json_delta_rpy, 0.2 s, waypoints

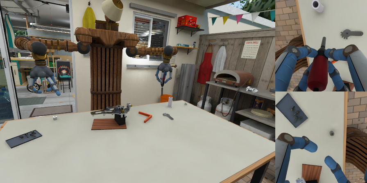R 523 -482 240, 0 0 -100, -71 70 0, 32, tips 0 -25 163, 146 0 157, 0 26 163, -146 0 158. L 447 452 299, -17 3 -98, 68 73 -10, 31, tips 0 25 177, 25 -1 177, -1 -25 176, -24 1 177. Base. Camera 1548 -196 540, -90 33 -27, 33 94 7

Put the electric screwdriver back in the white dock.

{"right": {"position": {"x": -0.4, "y": -0.5, "z": -1.0}, "thumb": {"thumb_x": 0.0, "thumb_y": 0.1, "thumb_z": 0.0}, "index": {"index_x": 0.1, "index_y": 0.0, "index_z": -0.1}, "middle": {"middle_x": 0.0, "middle_y": -0.5, "middle_z": -0.1}, "ring": {"ring_x": -0.1, "ring_y": 0.0, "ring_z": -0.4}}, "left": {"position": {"x": -16.9, "y": 45.0, "z": -0.7}, "rotation": {"roll": -3.1, "pitch": 1.2, "yaw": -14.5}, "grip": 0.08, "thumb": {"thumb_x": 1.0, "thumb_y": -21.3, "thumb_z": -12.8}, "index": {"index_x": -31.7, "index_y": 1.5, "index_z": -20.9}, "middle": {"middle_x": 1.3, "middle_y": 29.7, "middle_z": -18.0}, "ring": {"ring_x": 31.1, "ring_y": -2.6, "ring_z": -20.0}}, "base": {"forward": 0.0, "left": -0.1, "turn_left": 0.0}}
